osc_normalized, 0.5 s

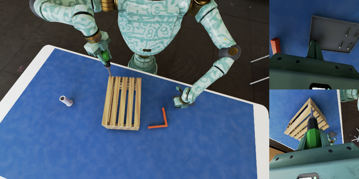R 373 -224 376, 15 26 -96, -86 50 0, 34. L 486 244 15, 0 0 -100, -17 99 0, 2. Base. Camera 766 -79 910, -40 0 -92, -4 100 2

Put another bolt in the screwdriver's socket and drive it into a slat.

[0.001, 0.001, 0.055, 0.000, 0.000, 0.000, 0.56, 0.000, 0.000, 0.000, 0.000, 0.000, 0.000, 1.00, 0.000, 0.000, 0.000]
